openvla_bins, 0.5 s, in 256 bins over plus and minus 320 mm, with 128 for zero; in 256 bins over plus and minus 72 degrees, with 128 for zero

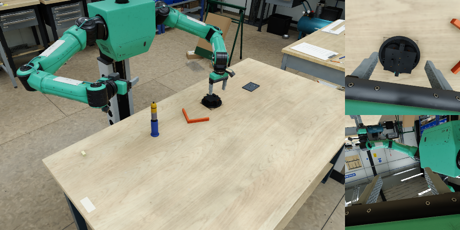R -195 -158 1131, 35 -43 83, -93 -21 29, 84. L 273 -151 1635, -1 81 58, -85 31 -44, 92. Base. Camera 960, 0 -81 -59

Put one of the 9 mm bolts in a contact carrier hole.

128 128 128 128 128 128 195 128 127 127 128 128 128 214 128 128 128
